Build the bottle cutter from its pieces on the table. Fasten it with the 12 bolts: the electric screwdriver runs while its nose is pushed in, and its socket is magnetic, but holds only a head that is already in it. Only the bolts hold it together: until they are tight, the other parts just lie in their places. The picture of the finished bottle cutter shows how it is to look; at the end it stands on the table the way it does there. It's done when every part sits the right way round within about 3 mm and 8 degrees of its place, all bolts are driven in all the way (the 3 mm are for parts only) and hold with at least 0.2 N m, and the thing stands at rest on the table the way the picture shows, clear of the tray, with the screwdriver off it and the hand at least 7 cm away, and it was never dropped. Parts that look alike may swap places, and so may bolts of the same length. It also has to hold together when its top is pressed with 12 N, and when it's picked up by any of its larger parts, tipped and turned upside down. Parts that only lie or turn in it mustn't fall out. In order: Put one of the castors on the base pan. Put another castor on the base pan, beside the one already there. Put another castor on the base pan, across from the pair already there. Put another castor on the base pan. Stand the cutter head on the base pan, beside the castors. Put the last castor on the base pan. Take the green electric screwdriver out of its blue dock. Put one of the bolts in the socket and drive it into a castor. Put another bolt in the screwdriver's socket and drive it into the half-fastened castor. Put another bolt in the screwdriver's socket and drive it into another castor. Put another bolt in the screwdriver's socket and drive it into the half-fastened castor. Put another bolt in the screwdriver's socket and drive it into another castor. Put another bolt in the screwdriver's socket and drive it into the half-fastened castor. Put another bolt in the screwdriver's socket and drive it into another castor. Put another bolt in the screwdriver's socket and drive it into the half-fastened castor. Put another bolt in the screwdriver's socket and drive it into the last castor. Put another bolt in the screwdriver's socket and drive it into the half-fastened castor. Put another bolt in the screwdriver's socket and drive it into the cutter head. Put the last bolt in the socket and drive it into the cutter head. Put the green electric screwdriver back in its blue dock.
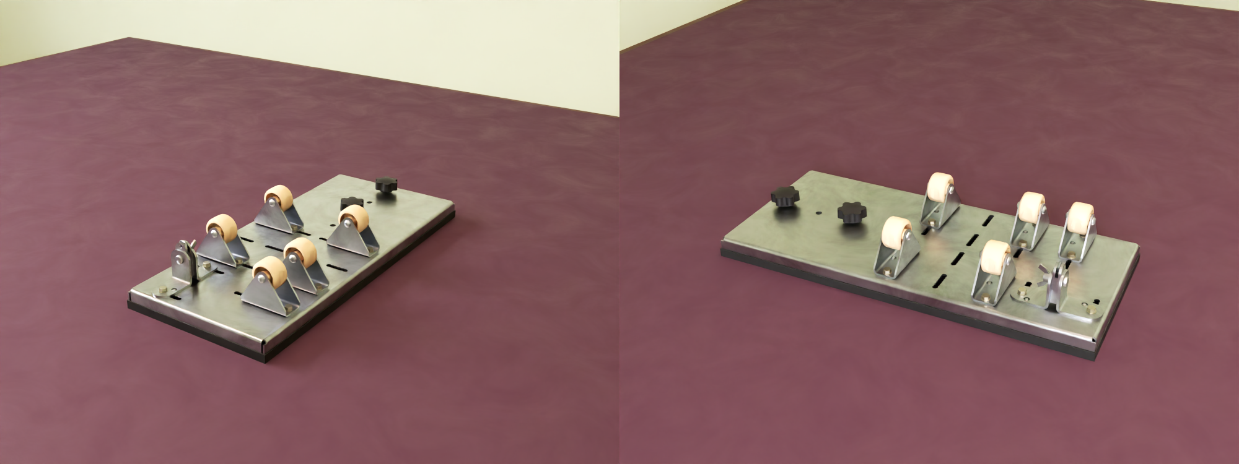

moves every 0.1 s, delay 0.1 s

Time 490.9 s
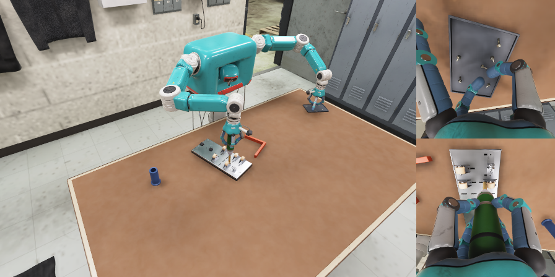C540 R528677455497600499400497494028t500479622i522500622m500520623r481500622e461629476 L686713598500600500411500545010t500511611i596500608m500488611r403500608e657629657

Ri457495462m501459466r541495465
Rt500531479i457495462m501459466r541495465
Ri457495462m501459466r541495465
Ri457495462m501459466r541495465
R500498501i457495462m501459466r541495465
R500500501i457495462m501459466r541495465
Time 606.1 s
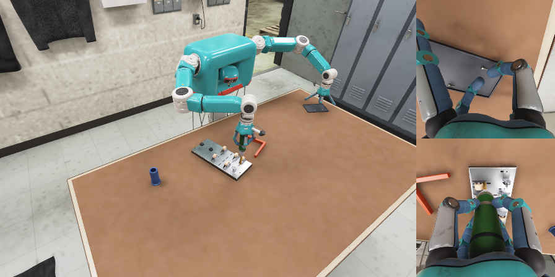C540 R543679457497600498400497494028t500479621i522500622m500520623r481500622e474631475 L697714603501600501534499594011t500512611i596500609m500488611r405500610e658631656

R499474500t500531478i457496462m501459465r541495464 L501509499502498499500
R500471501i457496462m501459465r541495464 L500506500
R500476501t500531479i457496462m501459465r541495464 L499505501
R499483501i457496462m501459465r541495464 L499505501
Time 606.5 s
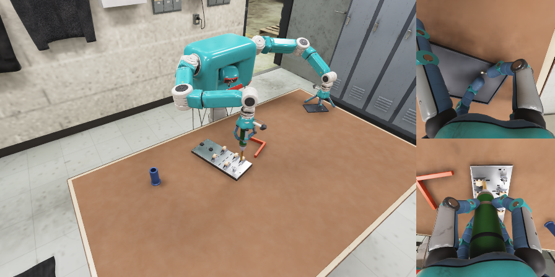C540 R543671457497600498400497494028t500479621i522500622m500520623r481500622e475627475 L698718602501600503532497595011t500512611i596500609m500488611r405500610e658633653

R499488501i457496462m501459465r541495464 L499503501t500498501m500503500
R500491501i457496462m501459465r541495464 Lt500496501m500505500
R500493501i457496462m501459465r541495464
R500495501i457496462m501459465r541495464 Lt500496501m500504501
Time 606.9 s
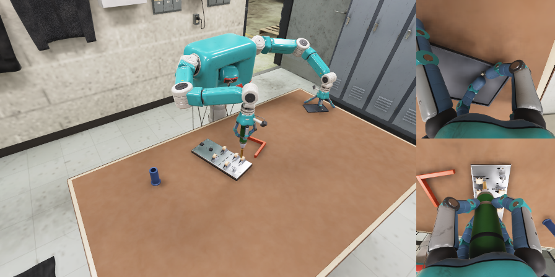C540 R543667457497600498400497494028t500479621i522500622m500520623r481500622e475625475 L698719602502600503532497595004t500509610i596500609m500491610r405500610e658634653

Ri457496462m501459465r541495464 Lt500496501m500504501
Ri457496462m501459465r541495464 Lt500496501m500504501
Ri457496462m501459465r541495464 Lt500500499m500502499
Ri457496462m501459465r541495464 Lt500498497i497500502m500504496r501500501
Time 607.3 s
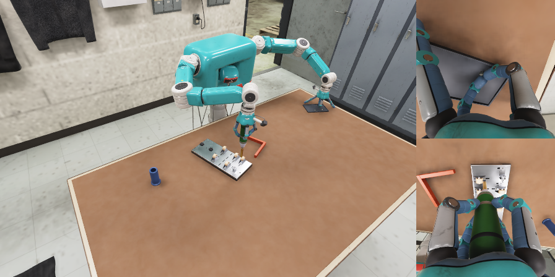C540 R543667457497600498400497494028t500479621i522500622m500520623r481500622e475625475 L698719602502600503532497595000t500505612i596500609m500494611r405500610e658634653

Ri457496462m501459465r541495464 Li496500504r503500502
Ri457496462m501459465r541495464 Lt500496498i495500504m500506497r504500503
Ri457496462m501458465r541495464 Lt500495498i495500504m500507497r504500503
Ri457496462m501458465r541495464 Li495500504m500508496r505500504
Ri457496462m501458465r541495464 Lt500494497i495500504m500509495r505500504
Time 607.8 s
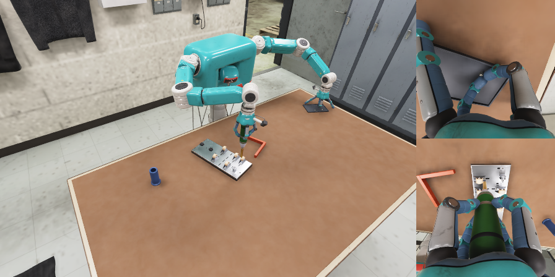C540 R543667457497600498400497494028t500479621i522500622m500520623r481500622e475625475 L698719602502600503532497595000t500506610i591500613m500494610r409500612e658634653

Ri457496462m501458465r541495464 Lt500494496i494500504m500510493r506500504
Ri457496462m501458465r541495464 Lr505500504
Ri457496462m501458465r541495464 L499499502t500494495i496500503r505500503
Ri457496462m501458465r541495464 L499495502i494500504r506500504
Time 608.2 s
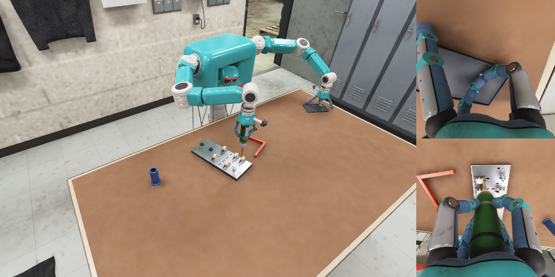C540 R543667457497600498400497494028t500479621i522500622m500520623r481500622e475625475 L698719602502600503532497595000t500505611i588500615m500494611r412500616e658634653

Ri457496462m501458465r541495464 L500490502r504500503
Ri457496462m501458465r541495464 L499485501i497500502m500510492r505500503
Ri457496462m501458465r541495464 L499484500i498500501r502500501
Ri457496462m501458465r541496464 L499487500i498500501r500500499
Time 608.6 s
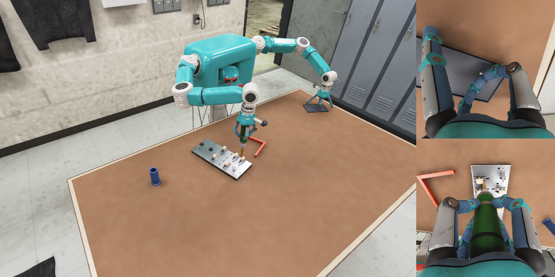C540 R543667457497600498400497494028t500479621i522500622m500520623r481500622e475625475 L698716602501600503532496595000t500505611i583500618m500494611r417500619e658632654

Ri457496462m501458465r541496464 L500491500r501500500
Ri457496462m501458465r541496464 L499494501i498500501r503500501
Ri457496462m501458465r541496464 L499496501i497500501r505500503
Ri457496462m501458465r541496464 Lr505500503
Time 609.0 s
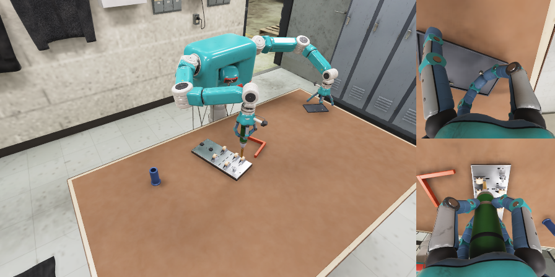C540 R543667457497600499400497494028t500479621i522500622m500520623r481500622e475625475 L698712602501600503532496595000t500505611i581500619m500494611r419500619e658630655

Ri457496462m501458465r541496464 Lt500494496i497500501m500511492r504500502
Ri457496462m501458465r541496464 L500499501i496500502r502500501
Ri457496462m501458465r541496464
Ri457496462m501458465r541496464 Lm500511491
Ri457496462m501458465r541496464
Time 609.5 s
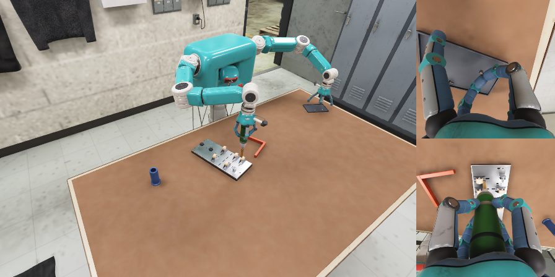C540 R543667457497600498400497494028t500479621i522500622m500520623r481500622e475625475 L698712602501600503532496595000t500505611i576500622m500495612r424500622e658630655

Ri457496462m501458465r541496464
Ri457496462m501458465r541496464
Ri457496462m501458465r541496464
Ri457496462m501458465r541496464
Ri457496462m501458465r541496464
Ri457496462m501458465r541496464
Ri457496462m501458465r541496464 L499498500500501500500
R501497503501502499500i457496462m501458464r541496463 L495498498499508501500e500496499
R503496506502504499500i457496462m501458464r541496463 L490497495498517502500
R506495509503506498500i457496462m501458465r541496464 L484496491497528503500
R508496511504508497500i457496462m501458465r541496464 L478497488495538503500
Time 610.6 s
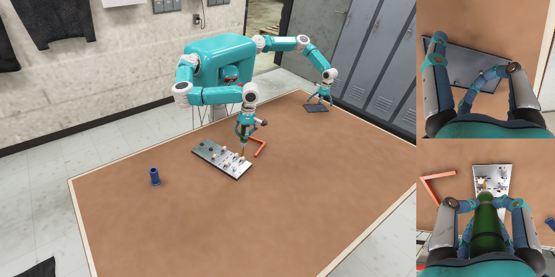C540 R544666458498600500400498497028t500479621i522500622m500520623r481500622e475624475 L696712601500600502543498590000t500505611i575500622m500495612r424500622e658629655

R510495513506510496500i457496462m501458465r541496464 L474495486493545503500m500511490
R511494516507512496500i457496462m501458464r541496463 L471494485493547502500
R513494519508514496500i457496462m501458464r541496463 L470494484492549501500
R515494520509515496500i457496462m501458464r541496463 L471495484491549500500
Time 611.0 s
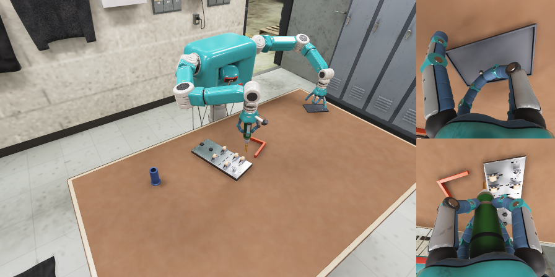C540 R548665464504600508401503512028t500479621i522500622m500520623r481500622e477625475 L685710594495600495588507547000t500505611i575500622m500495612r424500622e657628657

R515494521510515496500i457496462m501458465r541496464 L471495485490549499500
R515493521510515497500i457496462m501458465r541496464 L471494485489549498500
R515494521511515498500i457496462m501458464r541496463 L472494485489548497500
R515495520511515498500i457496462m501458464r541496463 L472495484488548496500t500495496
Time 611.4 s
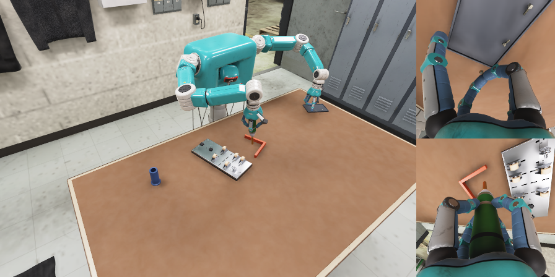C540 R555664473512597521406505534028t500479621i522500622m500520623r481500622e479628475 L672709587489598486596507474000t500505611i575500622m500495612r424500622e657629659

R515494519511515498500i457496462m501458464r541496463 L471495483488548495500e501501498
R515493520512515498500i457496462m501458464r541496463e505505501 L471493483487548494500
R516494520512514499500i457496462m501458464r541496463 L472493484486547493500
R516492520512514499500i457496462m501458464r541496463 L472493484485546492500
